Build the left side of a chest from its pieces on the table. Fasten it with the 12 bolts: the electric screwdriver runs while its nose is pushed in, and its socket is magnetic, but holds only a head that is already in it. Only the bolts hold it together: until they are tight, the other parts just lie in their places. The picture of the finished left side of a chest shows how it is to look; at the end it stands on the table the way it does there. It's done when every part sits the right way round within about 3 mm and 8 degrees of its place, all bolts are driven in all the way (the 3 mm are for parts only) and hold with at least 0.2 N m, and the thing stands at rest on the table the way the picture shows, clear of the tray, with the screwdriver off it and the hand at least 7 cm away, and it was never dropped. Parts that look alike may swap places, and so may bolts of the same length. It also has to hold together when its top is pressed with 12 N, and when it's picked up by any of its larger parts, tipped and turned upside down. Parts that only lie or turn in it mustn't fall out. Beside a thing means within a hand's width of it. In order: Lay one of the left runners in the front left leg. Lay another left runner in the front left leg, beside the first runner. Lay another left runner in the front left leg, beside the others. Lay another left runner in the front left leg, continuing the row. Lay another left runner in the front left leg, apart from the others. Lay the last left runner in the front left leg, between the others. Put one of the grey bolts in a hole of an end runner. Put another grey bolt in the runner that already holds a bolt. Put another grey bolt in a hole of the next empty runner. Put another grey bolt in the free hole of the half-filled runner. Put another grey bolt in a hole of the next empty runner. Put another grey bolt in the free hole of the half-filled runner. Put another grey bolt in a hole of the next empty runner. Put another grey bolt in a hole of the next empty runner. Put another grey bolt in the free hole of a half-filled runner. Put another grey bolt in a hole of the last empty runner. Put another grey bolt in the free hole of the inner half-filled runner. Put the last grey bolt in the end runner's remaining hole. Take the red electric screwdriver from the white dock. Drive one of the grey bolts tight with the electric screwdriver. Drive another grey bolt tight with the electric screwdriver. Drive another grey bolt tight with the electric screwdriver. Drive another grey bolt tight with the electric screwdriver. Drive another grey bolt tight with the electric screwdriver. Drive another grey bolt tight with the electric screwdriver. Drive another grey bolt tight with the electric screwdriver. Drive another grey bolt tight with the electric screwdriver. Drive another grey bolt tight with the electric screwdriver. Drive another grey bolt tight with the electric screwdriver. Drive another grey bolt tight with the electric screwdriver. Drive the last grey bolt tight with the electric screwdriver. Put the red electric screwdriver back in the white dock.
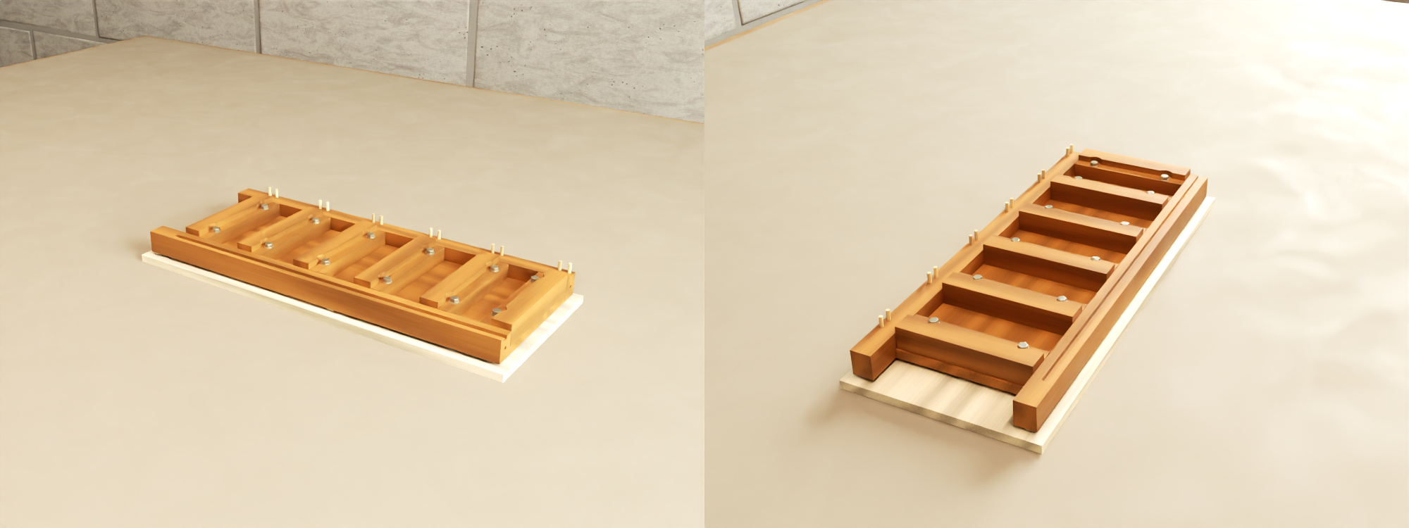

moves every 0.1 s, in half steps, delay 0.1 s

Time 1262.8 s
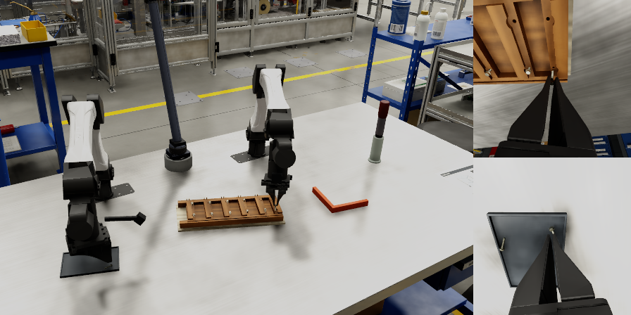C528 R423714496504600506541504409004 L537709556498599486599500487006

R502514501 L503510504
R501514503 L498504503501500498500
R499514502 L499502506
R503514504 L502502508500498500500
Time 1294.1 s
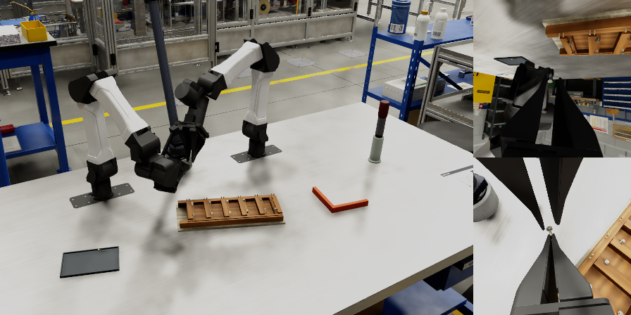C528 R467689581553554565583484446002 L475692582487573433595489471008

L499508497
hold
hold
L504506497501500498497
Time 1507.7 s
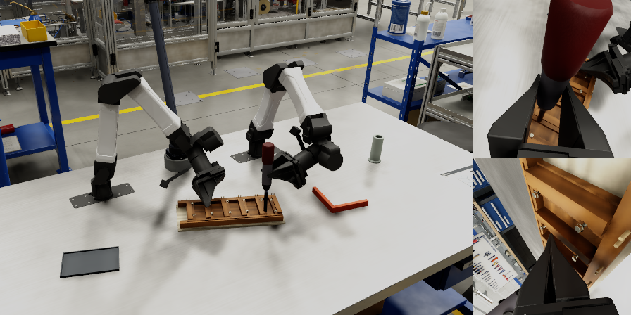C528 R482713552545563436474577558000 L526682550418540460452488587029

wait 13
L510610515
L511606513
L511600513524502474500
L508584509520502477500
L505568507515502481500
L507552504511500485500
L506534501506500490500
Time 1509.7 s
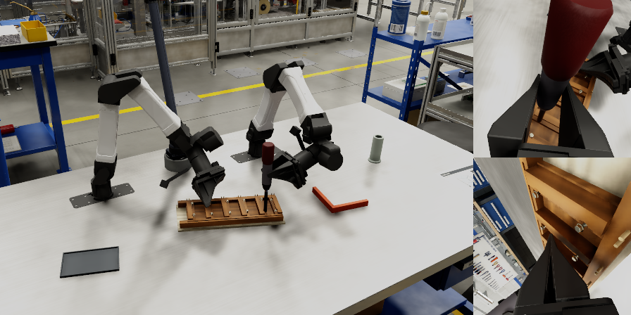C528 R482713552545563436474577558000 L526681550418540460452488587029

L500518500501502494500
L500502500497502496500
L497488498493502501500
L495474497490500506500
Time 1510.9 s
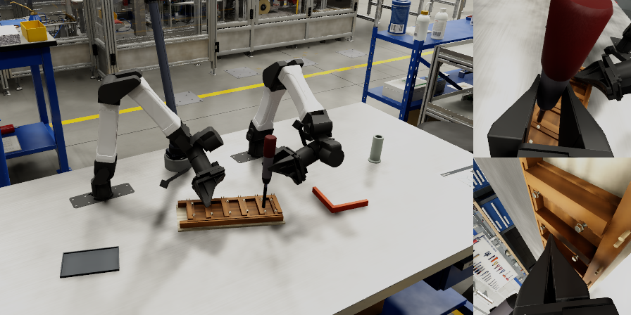C528 R482713552545563436474577558000 L526672550415530457453491588029

L496430503486502508500
L496442503492502507500
L495450502494502503500
L496456503495500502500
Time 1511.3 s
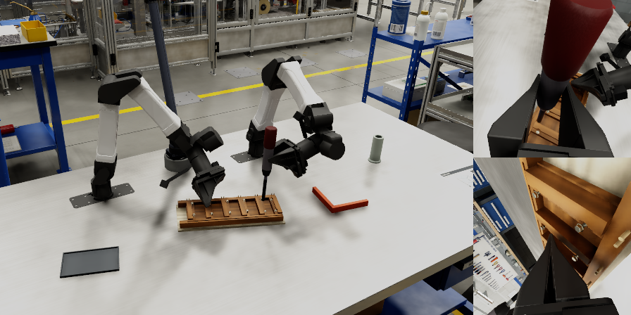C528 R482713552545563436474577558000 L526668550415531457453491588029

L494460510496500500500
L490462522495502502500
L486462538494502503500
L485464551
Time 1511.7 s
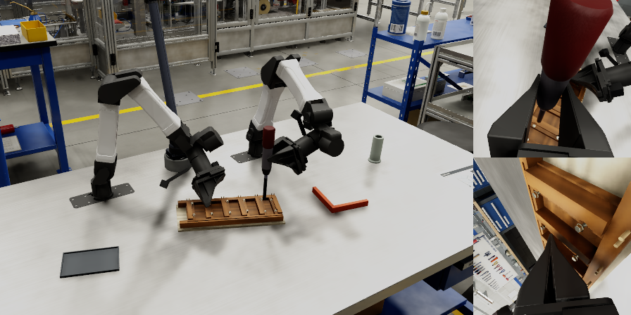C528 R482713552545563436474577558000 L525669554417537459452489587029

L486464554
L487466548
L489472535
L494478522
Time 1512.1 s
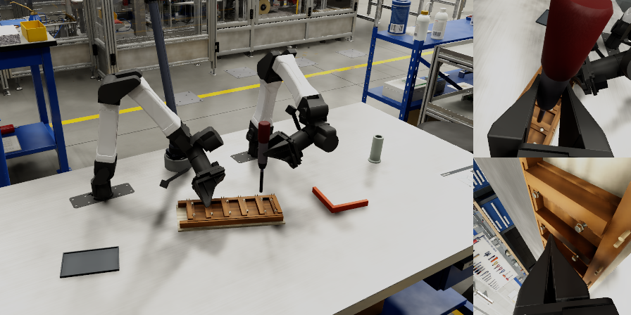C528 R482713552545563436474577558000 L523670563417538459452489587029

L497478510
L498476503489498508500
hold
hold
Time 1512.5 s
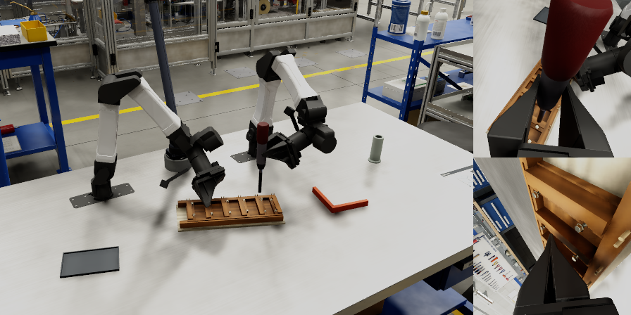C528 R482713552545563436474577558000 L522672565417538459452489587029

hold
hold
hold
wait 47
L501468498
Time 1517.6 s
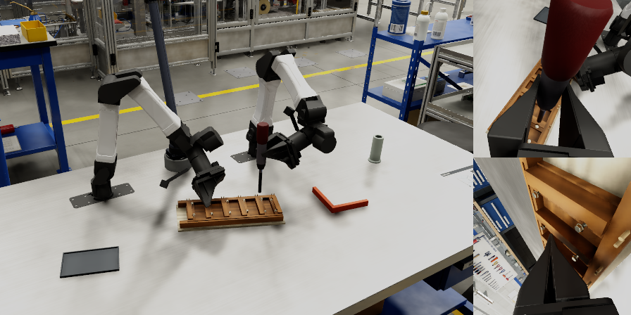C528 R482713552545563436474577558000 L522672565417538459452489587029

L500474496491498508500
L500480496492500507500
L505486496
L505492496
L505492496492498507500
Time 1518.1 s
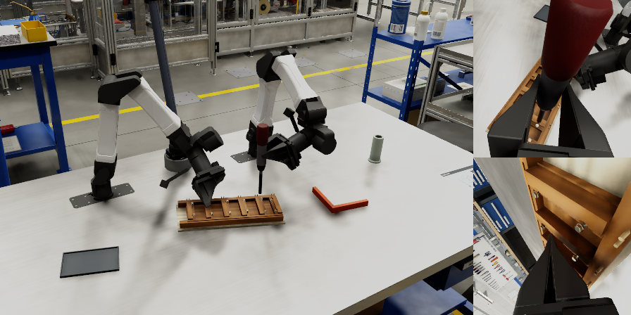C528 R482713552545563436474577558000 L523674564417539460453488587029

L505492496
L502492497
L502490497493498508500
L502488497
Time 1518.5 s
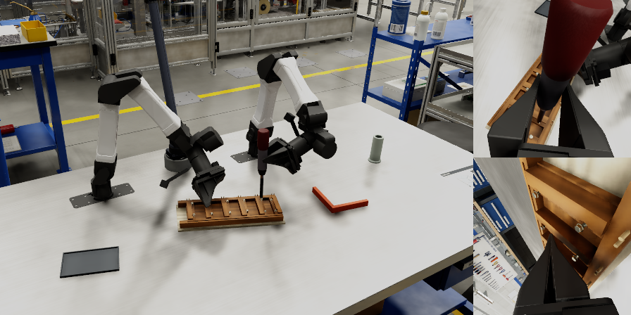C528 R482713552545563436474577558000 L523677565417539460452488587029

L504488497493500505500
L504488497
L506486497
L509486496
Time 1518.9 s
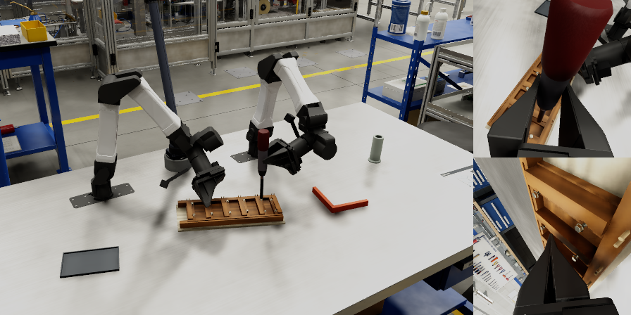C528 R482713552545563436474577558000 L523677565417539460452489587029

L512486495
hold
L513486498
L513486498
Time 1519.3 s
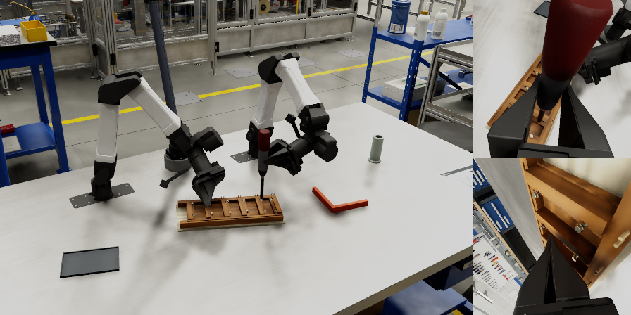C528 R482713552545563436474577558000 L524677565416538460453488588029

L512486500
L504486500
L496484500
L492484498
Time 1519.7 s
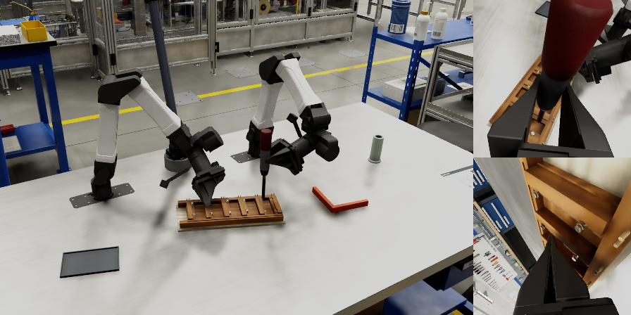C528 R482713552545563436474577558000 L525677565417538460453489587029

L492482498
L489482499494500503500
L488482498
L489482496
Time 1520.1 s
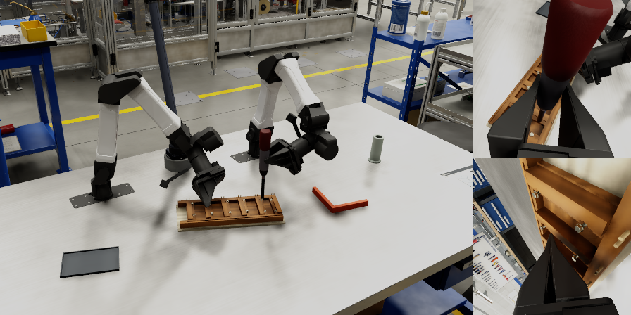C528 R482713552545563436474577558000 L524677565417538459452489587029

L491484495
L490486497
L490488497496500503500
L490490497497500501500
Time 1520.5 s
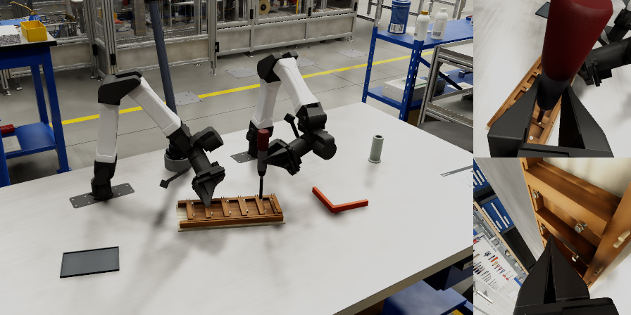C528 R482713552545563436474577558000 L522677565417538459452489587029

L492492498
L494492499
L496494500
hold
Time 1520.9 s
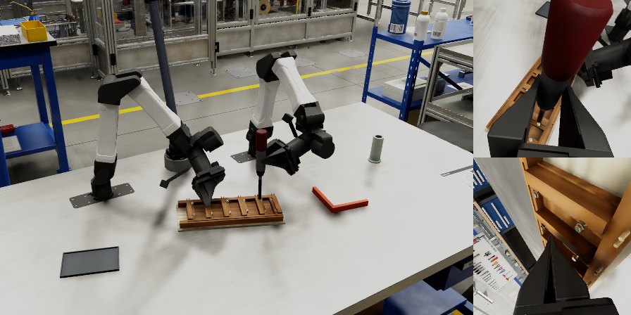C528 R482713552545563436474577558000 L521678564417539459452489587029

hold
hold
hold
hold
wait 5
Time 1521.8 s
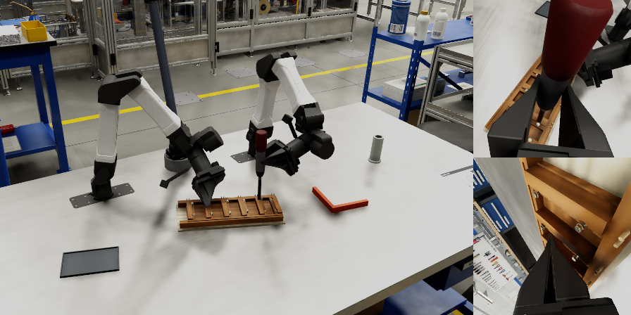C528 R482713552545562436474578558000 L521678564417539459452489587029

hold
hold
hold
L497488498497500501500
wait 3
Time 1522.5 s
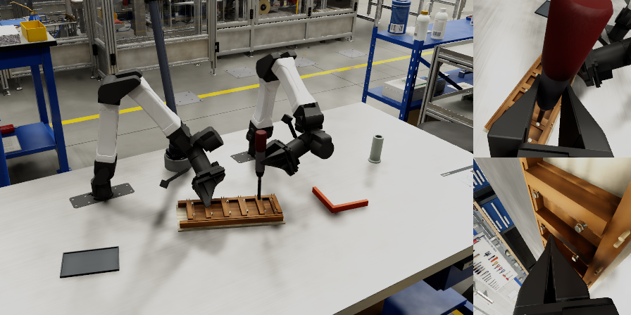C528 R482713552545562436474578558000 L521678564417539459452489587029

hold
hold
hold
hold
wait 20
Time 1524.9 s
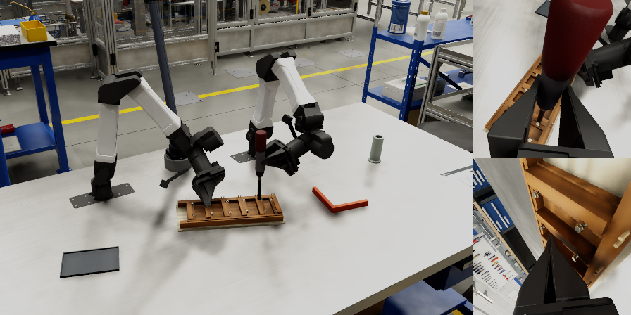C528 R482713552545562436474578558000 L521678564417539459452489587029

hold
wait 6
L498484499
L501480498495500502500
L501472498494500503500
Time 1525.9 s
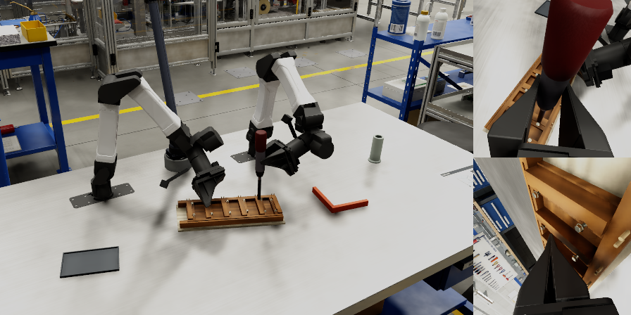C528 R482713552545562436474578558000 L521678564418539459452489587029

L499462497491500504500
L500450496490500506500
L503440495487500507500
L503434495486500508500
